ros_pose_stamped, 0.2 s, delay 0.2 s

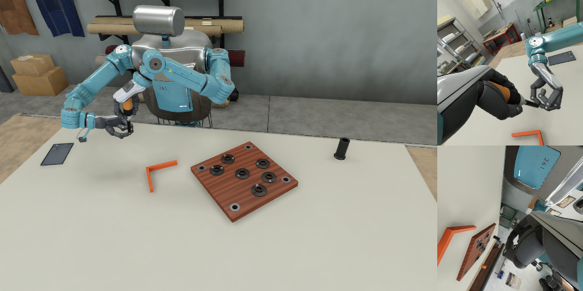R 579 -34 925, 32 87 -37, -94 35 0, 0, tips 17 41 106, 19 53 108, 6 45 65. L 599 -8 1038, -7 -18 -98, -74 67 -7, 21, tips 16 -23 124, 25 -61 126, 6 -57 126. Base. Camera 1351 481 1550, -76 -16 -63, -18 98 -3
right_pose: {position: {x: 0.5790, y: -0.0341, z: 0.9248}, orientation: {x: -0.474, y: 0.680, z: 0.318, w: 0.460}}
right_gripper: {position: 0.0000}
right_thumb: {thumb_x: 0.0172, thumb_y: 0.0407, thumb_z: 0.1056}
right_index: {index_x: 0.0190, index_y: 0.0530, index_z: 0.1076}
right_middle: {middle_x: 0.0060, middle_y: 0.0446, middle_z: 0.0646}
left_pose: {position: {x: 0.5995, y: -0.0078, z: 1.0379}, orientation: {x: 0.398, y: -0.912, z: 0.071, w: 0.070}}
left_gripper: {position: 0.0214}
left_thumb: {thumb_x: 0.0158, thumb_y: -0.0226, thumb_z: 0.1241}
left_index: {index_x: 0.0245, index_y: -0.0608, index_z: 0.1261}
left_middle: {middle_x: 0.0062, middle_y: -0.0572, middle_z: 0.1258}
base: {forward: 0.0000, left: 0.0000, turn_left: 0.000}

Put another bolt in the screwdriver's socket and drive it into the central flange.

right_pose: {position: {x: 0.5790, y: -0.0342, z: 0.9244}, orientation: {x: -0.474, y: 0.680, z: 0.319, w: 0.460}}
right_thumb: {thumb_x: 0.0181, thumb_y: 0.0431, thumb_z: 0.1049}
right_index: {index_x: 0.0196, index_y: 0.0505, index_z: 0.1057}
right_middle: {middle_x: 0.0060, middle_y: 0.0448, middle_z: 0.0652}
left_pose: {position: {x: 0.6005, y: 0.0009, z: 1.0417}, orientation: {x: 0.398, y: -0.912, z: 0.070, w: 0.070}}
left_gripper: {position: 0.0068}
left_thumb: {thumb_x: 0.0163, thumb_y: -0.0340, thumb_z: 0.1222}
left_index: {index_x: 0.0232, index_y: -0.0539, index_z: 0.1242}
left_middle: {middle_x: 0.0059, middle_y: -0.0547, middle_z: 0.1244}
